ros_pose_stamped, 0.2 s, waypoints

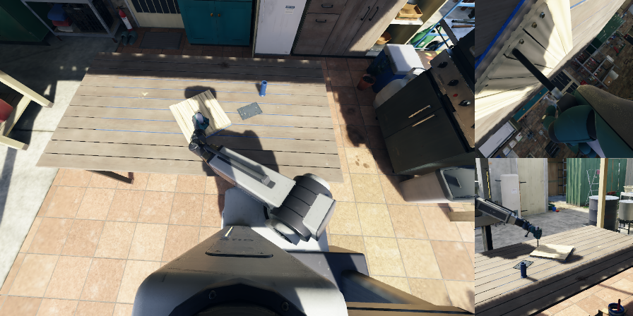R 550 355 140, 84 -54 -6, 52 83 -20, 0, tips 35 65 102, 18 32 75, 5 29 74, -8 26 68, -20 27 69. Base. Camera 9 174 884, 36 1 -93, 3 -100 0
pose: {position: {x: 0.5502, y: 0.3549, z: 0.1400}, orientation: {x: 0.134, y: 0.717, z: -0.260, w: 0.633}}
gripper: {position: 0.0000}
thumb: {thumb_x: 0.0352, thumb_y: 0.0653, thumb_z: 0.1018}
index: {index_x: 0.0184, index_y: 0.0319, index_z: 0.0745}
middle: {middle_x: 0.0053, middle_y: 0.0290, middle_z: 0.0742}
ring: {ring_x: -0.0084, ring_y: 0.0261, ring_z: 0.0683}
little: {little_x: -0.0198, little_y: 0.0272, little_z: 0.0693}
base: {forward: 0.0000, left: 0.0000, turn_left: 0.000}

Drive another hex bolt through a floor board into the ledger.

pose: {position: {x: 0.5480, y: 0.3543, z: 0.1398}, orientation: {x: 0.149, y: 0.714, z: -0.274, w: 0.627}}
thumb: {thumb_x: 0.0344, thumb_y: 0.0674, thumb_z: 0.1016}
index: {index_x: 0.0188, index_y: 0.0316, index_z: 0.0732}
middle: {middle_x: 0.0053, middle_y: 0.0289, middle_z: 0.0746}
ring: {ring_x: -0.0086, ring_y: 0.0281, ring_z: 0.0543}
little: {little_x: -0.0176, little_y: 0.0273, little_z: 0.0523}
base: {forward: 0.0000, left: -0.0001, turn_left: 0.000}
